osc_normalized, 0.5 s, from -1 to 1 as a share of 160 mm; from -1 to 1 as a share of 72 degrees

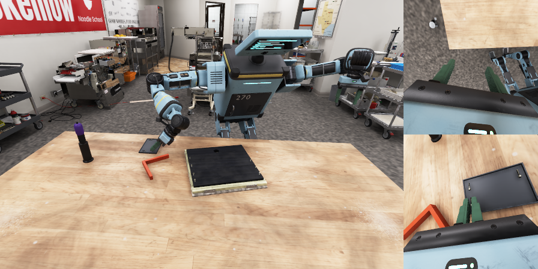R 348 -619 26, -11 -69 -71, -96 25 -9, 6. L 440 371 257, 0 0 -100, -50 -86 0, 71. Base. Camera 1292 -552 594, -87 17 -47, 19 98 1

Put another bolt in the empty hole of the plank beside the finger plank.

[0.095, 0.271, 0.280, 0.112, -0.023, 0.008, 1.00, 0.000, 0.000, 0.000, 0.000, 0.000, 0.000, -0.29, 0.000, 0.000, 0.000]
